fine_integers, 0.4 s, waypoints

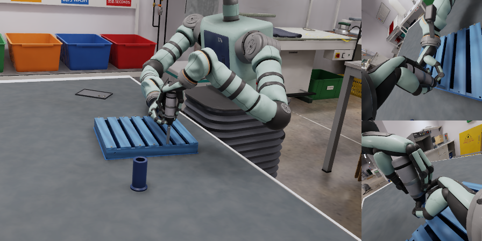R 462 301 114, -38 83 -40, 91 42 0, 11, tips 15 23 90, 15 55 91, 5 38 53. L 464 294 153, 1 0 -100, -64 77 -1, 26, tips 13 -18 104, 20 -56 105, 5 -57 105. Base. Camera 1022 1359 567, -46 -82 -35, -88 46 9
46226,30118,11418,-11124,-17369,-7305,1078,1455,2294,9019,1453,5493,9121,516,3772,5318,46417,29420,15317,-10636,29509,-64,2578,1258,-1826,10420,2009,-5623,10542,525,-5705,10502,0,0,0

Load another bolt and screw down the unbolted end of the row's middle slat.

46284,30274,11316,-11136,-17367,-7299,0,1592,3587,8508,1742,4058,8416,516,3774,5309,46399,29513,14841,-10656,29541,33,1109,1473,-4294,9628,1809,-4260,10124,485,-4424,9995,-1,4,0
